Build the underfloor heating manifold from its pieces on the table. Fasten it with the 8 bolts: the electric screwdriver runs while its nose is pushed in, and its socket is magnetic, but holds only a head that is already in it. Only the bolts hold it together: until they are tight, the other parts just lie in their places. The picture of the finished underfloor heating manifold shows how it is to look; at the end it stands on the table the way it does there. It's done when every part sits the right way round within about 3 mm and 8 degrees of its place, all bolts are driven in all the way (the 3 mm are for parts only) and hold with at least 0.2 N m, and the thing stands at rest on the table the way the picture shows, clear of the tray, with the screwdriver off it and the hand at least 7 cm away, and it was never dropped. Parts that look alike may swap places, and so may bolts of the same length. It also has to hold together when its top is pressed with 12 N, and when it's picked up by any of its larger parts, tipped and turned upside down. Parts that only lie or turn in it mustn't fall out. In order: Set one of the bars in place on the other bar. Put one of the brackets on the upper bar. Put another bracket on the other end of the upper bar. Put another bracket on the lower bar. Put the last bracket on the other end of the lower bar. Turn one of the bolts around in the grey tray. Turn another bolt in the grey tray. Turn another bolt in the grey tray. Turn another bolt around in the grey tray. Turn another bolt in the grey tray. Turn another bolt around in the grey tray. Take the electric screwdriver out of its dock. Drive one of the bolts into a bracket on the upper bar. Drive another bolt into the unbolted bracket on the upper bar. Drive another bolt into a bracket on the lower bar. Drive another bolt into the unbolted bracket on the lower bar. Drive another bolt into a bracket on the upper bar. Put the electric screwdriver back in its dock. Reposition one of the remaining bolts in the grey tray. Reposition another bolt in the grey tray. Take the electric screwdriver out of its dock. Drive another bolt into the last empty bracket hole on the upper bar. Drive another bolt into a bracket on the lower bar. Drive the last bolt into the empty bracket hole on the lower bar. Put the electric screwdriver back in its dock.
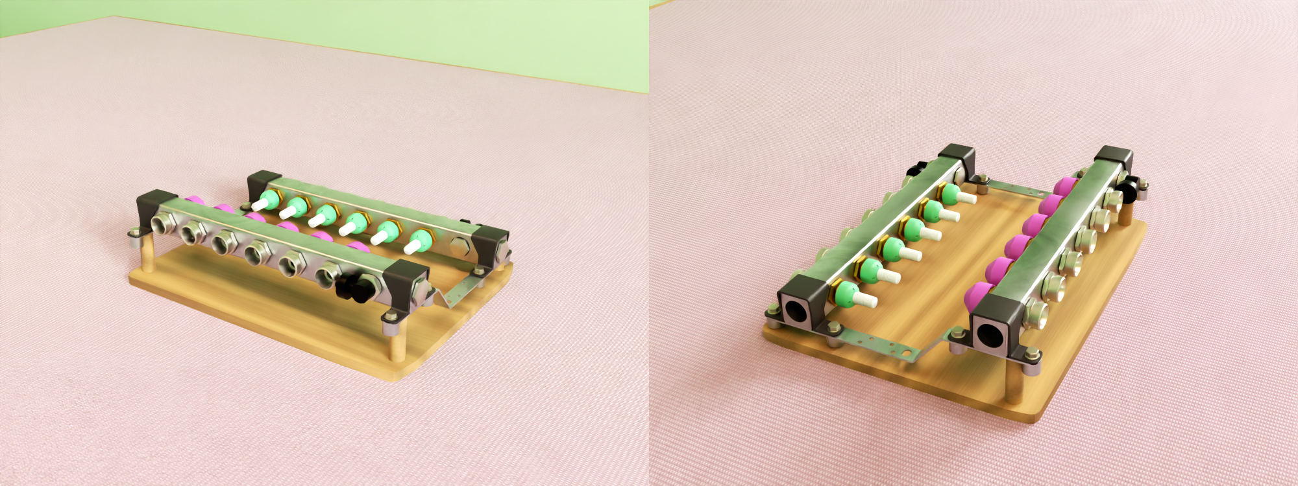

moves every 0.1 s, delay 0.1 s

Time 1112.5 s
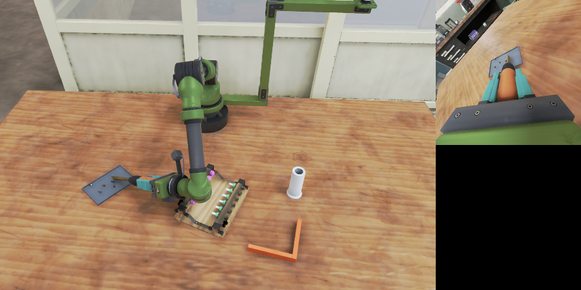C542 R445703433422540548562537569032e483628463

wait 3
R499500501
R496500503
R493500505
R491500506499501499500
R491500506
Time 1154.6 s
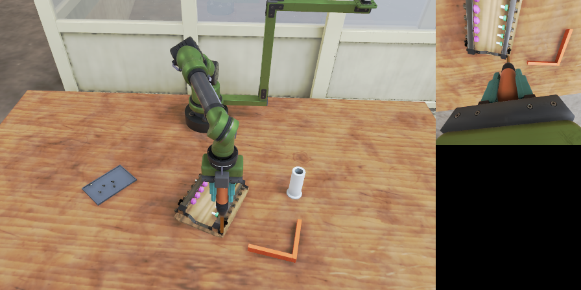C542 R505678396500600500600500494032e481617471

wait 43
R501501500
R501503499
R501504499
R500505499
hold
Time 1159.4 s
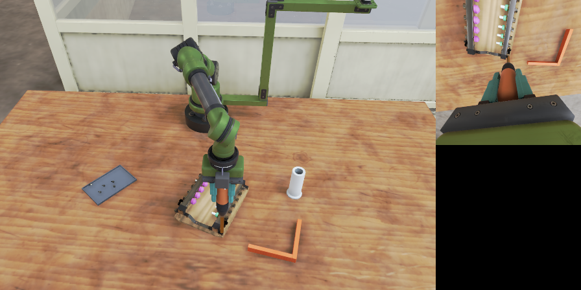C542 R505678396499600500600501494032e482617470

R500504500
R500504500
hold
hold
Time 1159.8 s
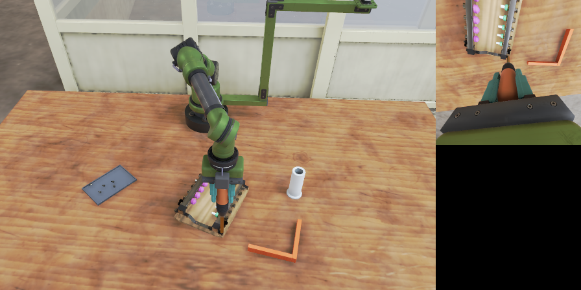C542 R505678396500600500600500494032e482617470

hold
hold
hold
hold
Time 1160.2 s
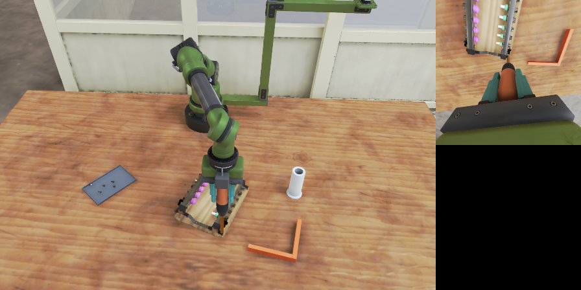C542 R505678396500600500600500494032e482617470

hold
hold
hold
hold
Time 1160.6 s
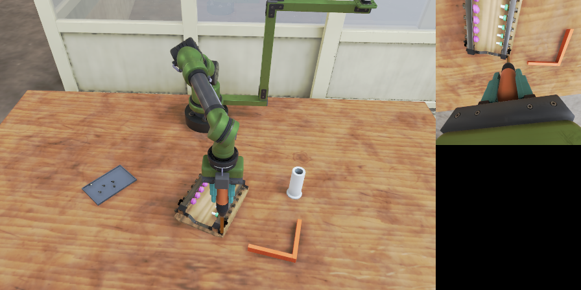C542 R505678396500600500600500494032e482617470

hold
hold
hold
hold
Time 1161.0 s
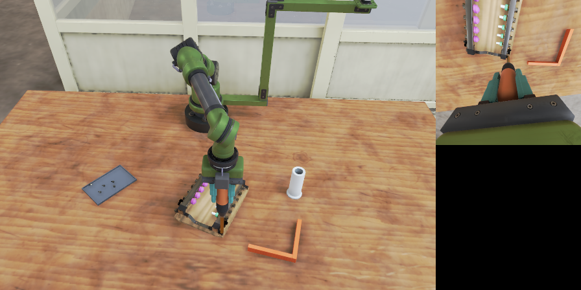C542 R505678396500600500600500494032e482617470

hold
hold
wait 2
R500503500
hold
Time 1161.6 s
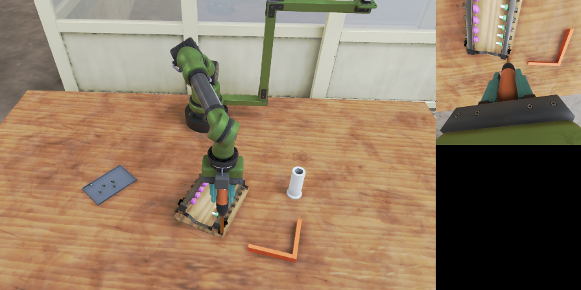C542 R505679396500600500600500494032e482617470

R499504500
hold
R500504500
hold
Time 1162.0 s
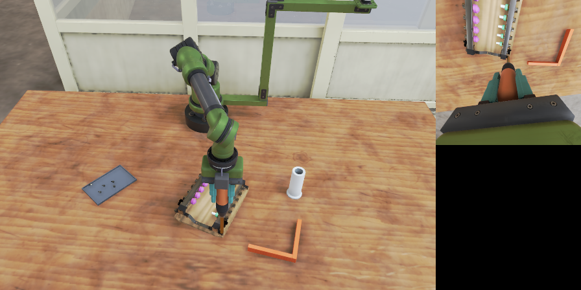C542 R504679396500600500600500494032e481617470

R500505500
hold
hold
hold
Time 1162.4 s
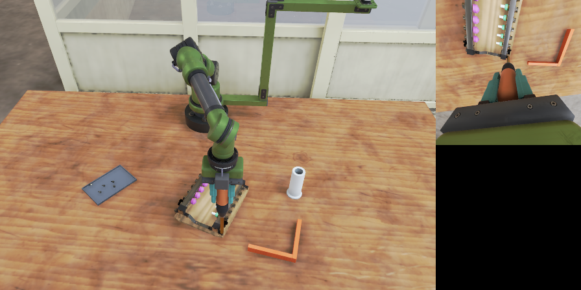C542 R505679396500600500600500494032e481617470

hold
hold
R500503499
hold
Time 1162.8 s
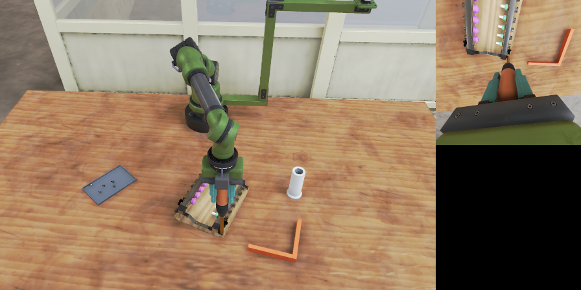C542 R505679396500600500600500494032e481617470

R500504500
hold
R500503500
hold
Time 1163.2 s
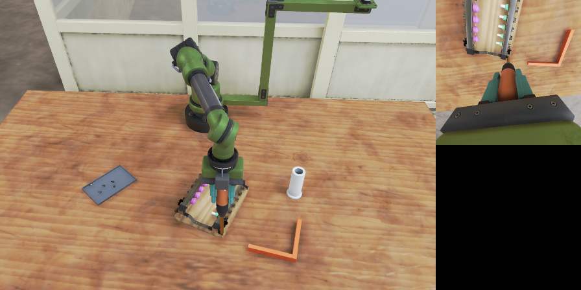C542 R505679396500600500600500495032e481617470

hold
hold
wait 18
R500501500500499500500
R500495499500497500500
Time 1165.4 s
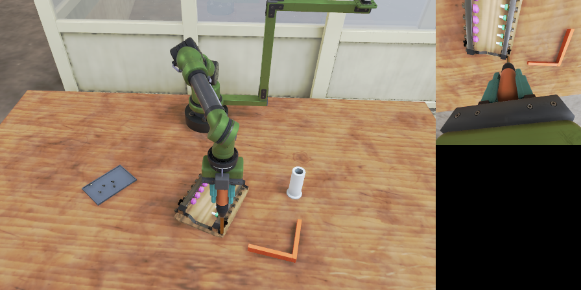C542 R505679396500600500600500495032e481617470

R500492499500497499500
R500492499
hold
hold
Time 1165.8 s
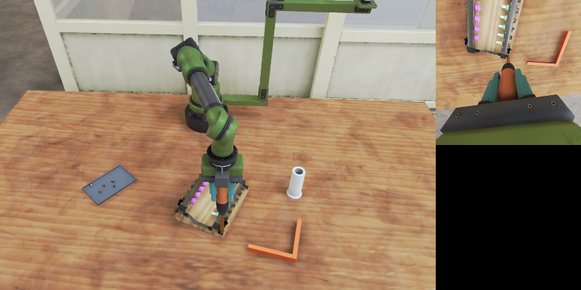C542 R505677396500600500600500497032e482617470

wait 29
R500495500
R500490500
R500485500
R500483501
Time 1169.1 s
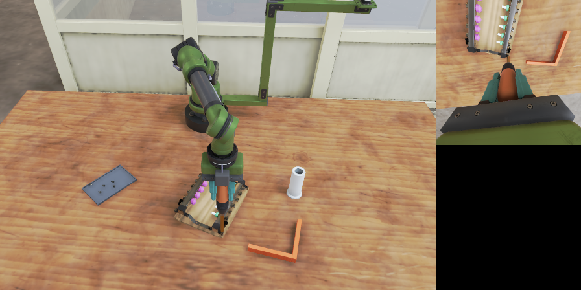C542 R505673396501600500600499498032e483617471

R500486501
R500491500
R500495500
hold
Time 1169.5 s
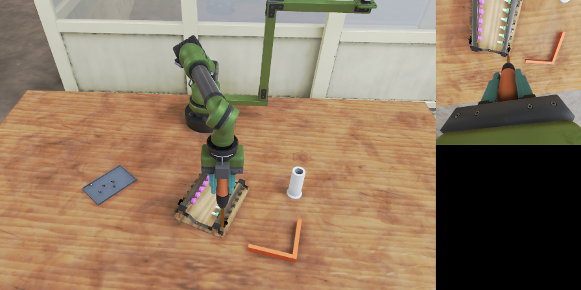C542 R505669396500600500600500498032e484616471

hold
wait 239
R500497500500499501500
R500492500
R496485501500497502500
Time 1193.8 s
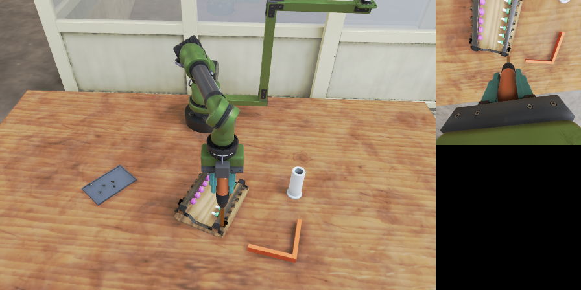C542 R505668396500600500600500498032e484616471

R486478504501492507500
R476479508503486512500
R467489512506479518500
R460501516509475521500e498491509
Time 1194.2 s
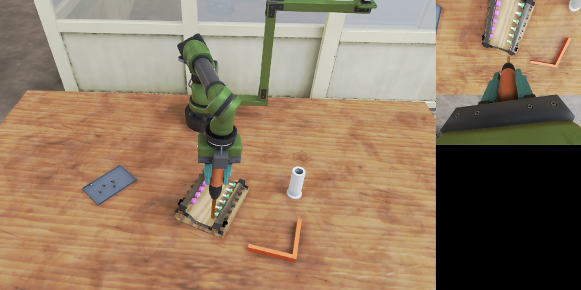C542 R497661399487599502598513514032e487614473

R459509519513474521500
R459513519517475520500
R460515519520476519500
R460517519522478517500
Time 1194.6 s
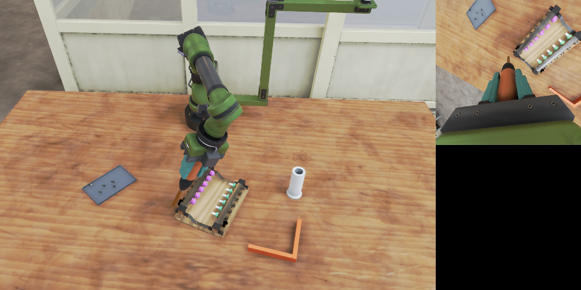C542 R480665406456589510578533553032e486611476

R461520517524481516500
R463523517526483514500
R467525517528485512500
R468527517528487511500
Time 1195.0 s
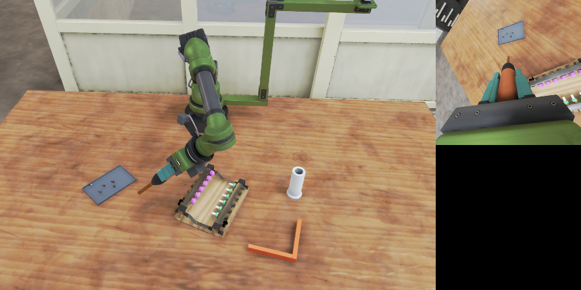C542 R462676415431568526550519584032e487614473

R468531517528489509500
R471533516526491507500
R477534513523494505500e497525482
R484531509518496504500
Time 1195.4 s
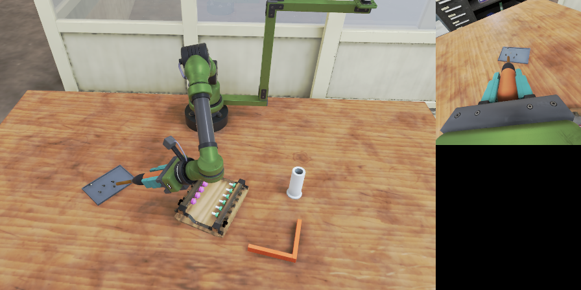C542 R450690421421547538538489592032e487623466

R490527507512498503500
R495520504506499501500
R498514501
R499508500501500500500
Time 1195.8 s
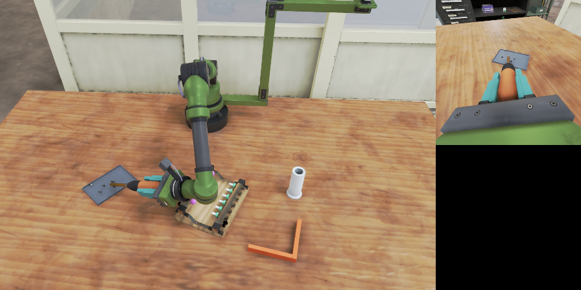C542 R447698423419541542536479591032e486630462

R500503500
R500500500500500501500
hold
R500499500
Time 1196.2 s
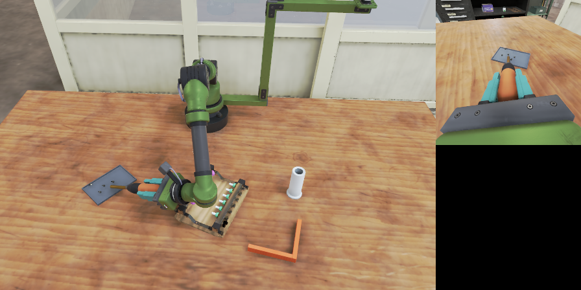C542 R447700423419541542536479591032e486630461

hold
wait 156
R498501502
R495503504
R491505505
